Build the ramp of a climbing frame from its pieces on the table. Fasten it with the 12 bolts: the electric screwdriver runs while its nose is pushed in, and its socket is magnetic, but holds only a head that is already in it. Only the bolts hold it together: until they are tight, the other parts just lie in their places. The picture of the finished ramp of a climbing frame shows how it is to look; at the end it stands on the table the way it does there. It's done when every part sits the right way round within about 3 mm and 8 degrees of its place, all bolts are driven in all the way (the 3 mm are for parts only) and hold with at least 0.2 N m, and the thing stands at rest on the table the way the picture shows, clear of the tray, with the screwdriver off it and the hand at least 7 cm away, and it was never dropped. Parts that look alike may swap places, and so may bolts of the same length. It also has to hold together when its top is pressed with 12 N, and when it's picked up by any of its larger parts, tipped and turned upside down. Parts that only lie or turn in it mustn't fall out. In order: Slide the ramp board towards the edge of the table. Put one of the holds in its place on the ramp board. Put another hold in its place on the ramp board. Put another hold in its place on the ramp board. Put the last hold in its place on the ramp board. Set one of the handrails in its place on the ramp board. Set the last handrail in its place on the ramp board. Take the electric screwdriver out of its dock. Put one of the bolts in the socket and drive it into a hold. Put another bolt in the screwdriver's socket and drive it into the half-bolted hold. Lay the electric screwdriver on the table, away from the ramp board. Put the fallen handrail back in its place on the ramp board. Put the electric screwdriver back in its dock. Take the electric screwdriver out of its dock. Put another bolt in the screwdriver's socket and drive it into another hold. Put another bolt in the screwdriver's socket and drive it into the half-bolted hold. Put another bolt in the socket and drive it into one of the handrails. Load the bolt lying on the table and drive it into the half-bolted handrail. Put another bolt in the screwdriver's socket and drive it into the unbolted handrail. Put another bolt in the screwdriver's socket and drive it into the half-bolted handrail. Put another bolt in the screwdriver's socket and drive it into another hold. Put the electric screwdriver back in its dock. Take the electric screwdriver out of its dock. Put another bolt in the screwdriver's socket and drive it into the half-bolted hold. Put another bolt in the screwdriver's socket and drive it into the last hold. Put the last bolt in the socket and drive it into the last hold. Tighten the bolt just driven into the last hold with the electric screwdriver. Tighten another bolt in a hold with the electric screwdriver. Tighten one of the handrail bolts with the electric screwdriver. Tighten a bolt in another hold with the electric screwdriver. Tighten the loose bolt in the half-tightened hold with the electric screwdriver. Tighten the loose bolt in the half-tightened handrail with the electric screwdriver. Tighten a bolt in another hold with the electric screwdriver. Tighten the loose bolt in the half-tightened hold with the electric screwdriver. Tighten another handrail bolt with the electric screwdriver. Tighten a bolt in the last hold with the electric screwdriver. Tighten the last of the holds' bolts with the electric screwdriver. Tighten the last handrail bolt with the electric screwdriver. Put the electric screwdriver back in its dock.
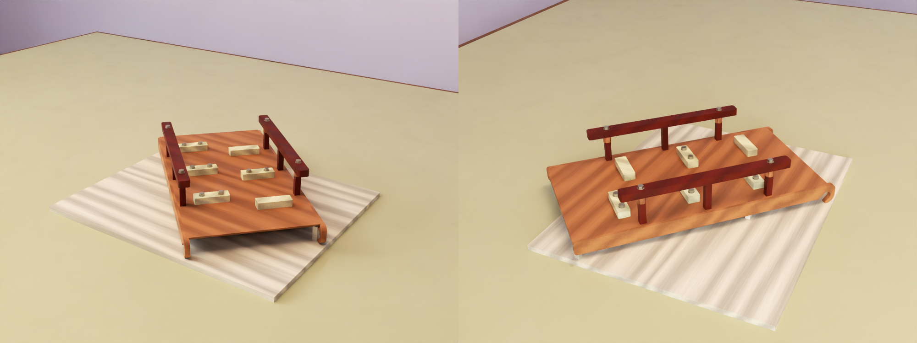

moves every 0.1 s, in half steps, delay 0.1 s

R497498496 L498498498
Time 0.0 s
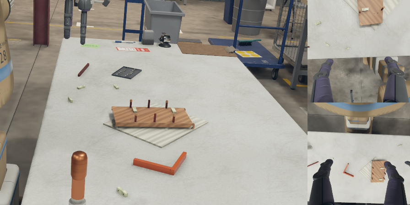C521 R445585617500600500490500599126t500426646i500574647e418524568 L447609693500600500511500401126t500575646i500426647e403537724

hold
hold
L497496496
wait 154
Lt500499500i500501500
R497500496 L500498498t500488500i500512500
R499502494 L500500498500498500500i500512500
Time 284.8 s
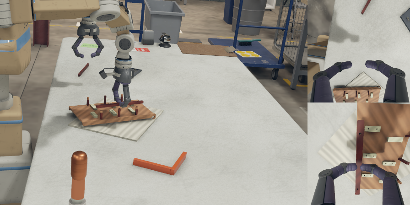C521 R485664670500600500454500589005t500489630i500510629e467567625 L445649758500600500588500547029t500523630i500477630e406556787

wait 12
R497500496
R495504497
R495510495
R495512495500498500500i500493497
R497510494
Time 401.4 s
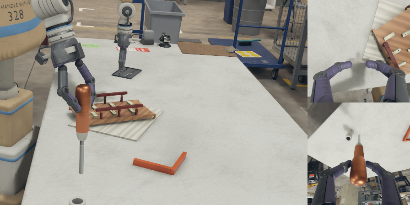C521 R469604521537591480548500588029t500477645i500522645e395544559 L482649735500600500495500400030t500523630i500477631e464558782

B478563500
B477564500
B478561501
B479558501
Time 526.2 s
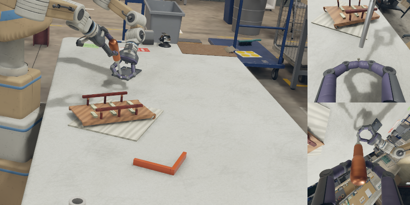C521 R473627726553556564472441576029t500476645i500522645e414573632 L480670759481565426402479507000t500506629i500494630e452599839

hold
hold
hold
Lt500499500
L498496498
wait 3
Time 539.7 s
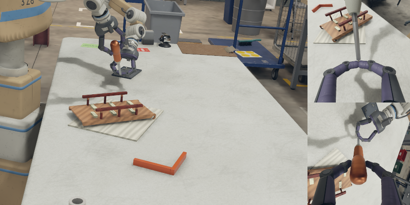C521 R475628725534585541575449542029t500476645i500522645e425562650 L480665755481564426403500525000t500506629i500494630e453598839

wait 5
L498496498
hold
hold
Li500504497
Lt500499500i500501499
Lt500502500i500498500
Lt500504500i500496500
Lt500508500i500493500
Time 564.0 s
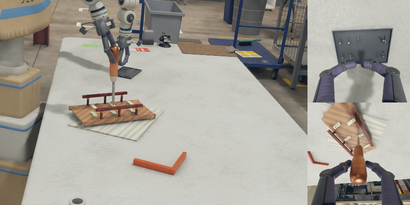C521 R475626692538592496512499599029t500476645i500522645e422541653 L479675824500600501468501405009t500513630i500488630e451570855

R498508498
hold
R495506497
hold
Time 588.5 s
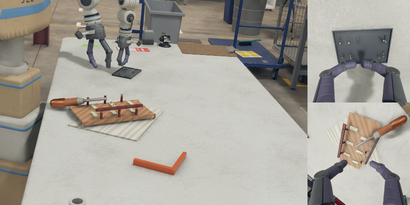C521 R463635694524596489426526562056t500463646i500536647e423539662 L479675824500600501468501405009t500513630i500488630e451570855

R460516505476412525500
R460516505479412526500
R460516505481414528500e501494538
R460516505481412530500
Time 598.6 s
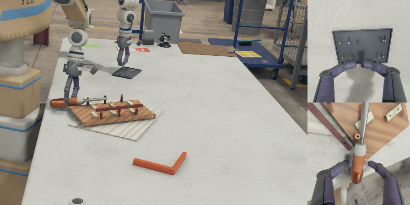C521 R438672692495596474480474406046t500468646i500531647e430566674 L479675824500600501468501405009t500513630i500488630e451570855

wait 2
Rt500501500i500499500
Rt500508498i500490498
Rt500516495i500477493
Rt500524492i500466487
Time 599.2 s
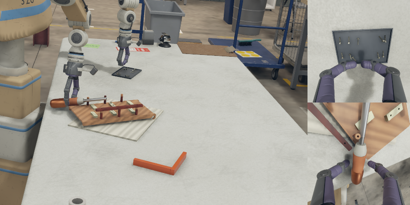C521 R438672692495596474480474406045t500469646i500531646e430566674 L479675824500600501468501405009t500513630i500488630e451570855

Rt500517495i500476491
Rt500518494i500475490
Rt500518493
Rt500519493i500473488
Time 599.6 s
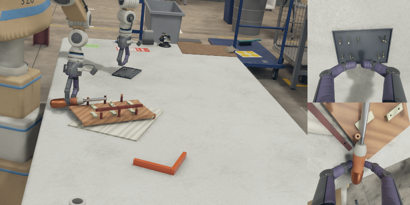C521 R438672692495596474480474406024t500479644i500519644e430566674 L479675824500600501468501405009t500513630i500488630e451570855

Rt500522492i500470486
Ri500469486
hold
Rt500521491i500469485
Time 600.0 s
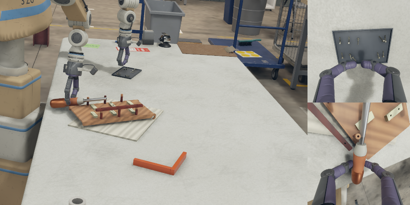C521 R438672692495596474480474406023t500480645i500519645e430566674 L479675824500600501468501405009t500513630i500488630e451570855

hold
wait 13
R498496498
R498490498
R498484498i500468484
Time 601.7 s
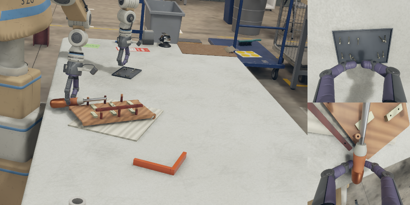C521 R438672692495596474480474406023t500480645i500520645e430566674 L480675824500600501468501405009t500513630i500488630e451570855

R498476498
R498470498
R497460496
R499454496
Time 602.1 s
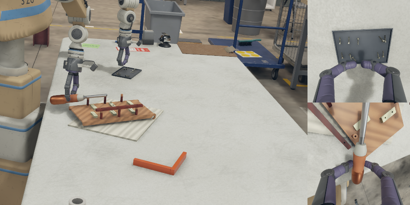C521 R438668691495596474480474406023t500480645i500519645e430563673 L479675824500600501468501405009t500513630i500488630e451570855

R499452496
R498454498
R498464498
R498478498
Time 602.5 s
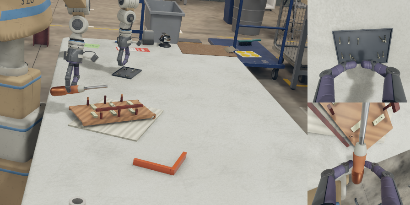C521 R438659691495597474481474405023t500480645i500519645e429556671 L479675824500600501468501405009t500513630i500488630e451570855

R498488500
hold
hold
R498496498
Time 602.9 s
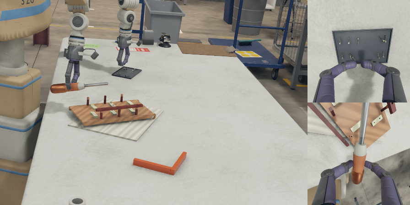C521 R438657691495596474480474406023t500480645i500519645e429554671 L480675824500600501468501405009t500513630i500488630e451570855

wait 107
R497496496
R497496496500502500500
R500494488502506500500
R502492479506514499500
R505490464507522497500
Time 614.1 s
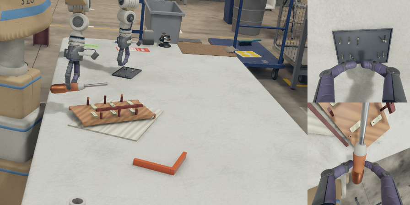C521 R438657691495596474480474406023t500480645i500519645e429554669 L479675824500600501468501405009t500513630i500488630e451570855

R509488451509530496500
R512488443510534498500
R513488439510538498500
R514486436510538498500
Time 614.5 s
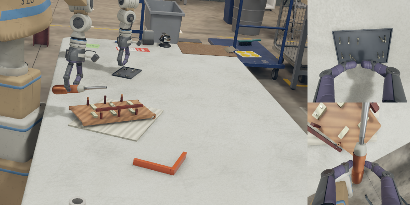C521 R440656683493598481463479409023t500480645i500519645e426553657 L480675824500600501468501405009t500513630i500488630e451570855

R513486439510538498500
R514488436510538498500
R514490436510538498500
R516492434509538496500
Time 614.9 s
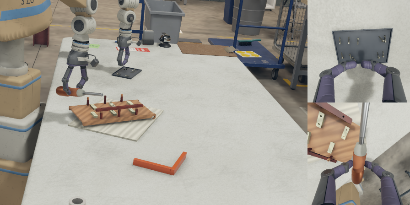C521 R443654671490599490440486421023t500480645i500519645e420553643 L479675824500600501468501405009t500513630i500488630e451570856

R516496434509538496500
R518500433509538494500
R520502433509540494500
R518500435509538494500
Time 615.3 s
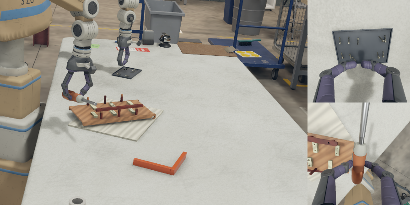C521 R447654656491600502418494443023t500480645i500519645e413555632 L479675824500600501468501405009t500513630i500488630e451571856

R518498433509538494500
R518498432511538496500
R518498433511538496500
R518498433512538498500
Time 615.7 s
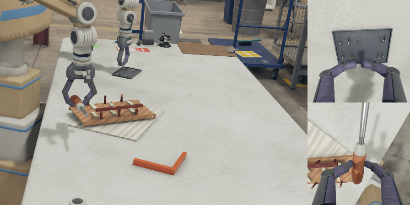C521 R451654644495599509407499464023t500480645i500519645e407558625 L479675824500600501468501405009t500513630i500488630e451570856

R518498432512538498500
R520498431512538500500
R522500433512538500500
R521502441511536502500
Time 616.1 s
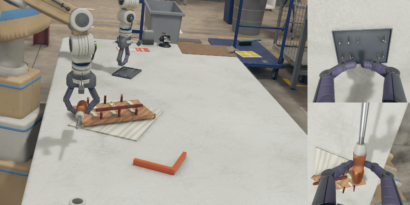C521 R456655628501598520400502494023t500480645i500519645e405562622 L479674823500600501468501405009t500513630i500488630e451570856

R516506444511534502500
R512514457508524500500
R506524468506518499500
R503534485
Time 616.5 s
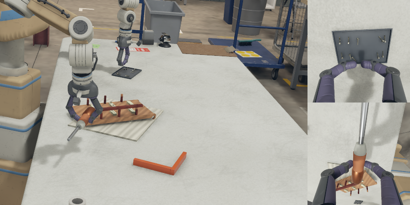C521 R460657617505596528401500517023t500480645i500519645e410569627 L479675823500600501468501405009t500513630i500488630e451570856

R499540494500504500500
R496546501
R494546501
R496540501
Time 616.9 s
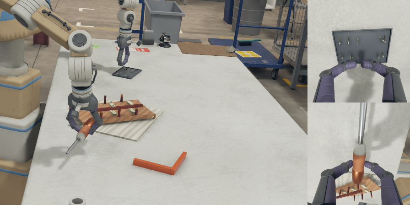C521 R461666615506595529402499521023t500480645i500519645e413579632 L479675823500600501468501405009t500513630i500488630e451570856

R496534503
R496524501
R496518501
R496510501
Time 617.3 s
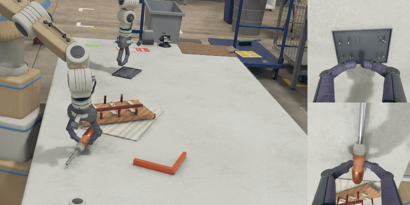C521 R461674615506596529402499521023t500480645i500519645e413587635 L479675823500600501468501405009t500513630i500488630e451570856

R496506503
hold
R494500501
hold
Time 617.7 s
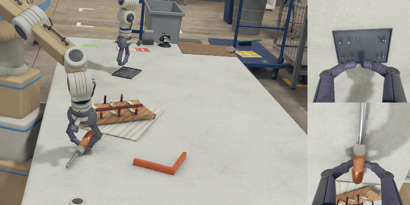C521 R461676615506596529402500521023t500480645i500519645e413589636 L479675824500600501468501405009t500513630i500488630e451570856

hold
Rt500520492
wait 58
Rt500512496i500479492
Rt500502499i500496499
Rt500498500i500501500
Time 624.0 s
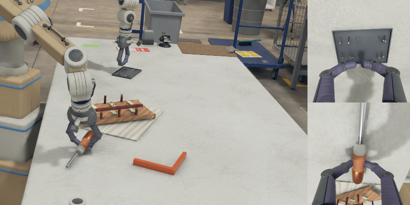C521 R461676615506596529402500521023t500480645i500519645e413589636 L479675824500600501468501405009t500513630i500488630e451571855

Rt500496500i500503500
Rt500496500i500503500
hold
hold
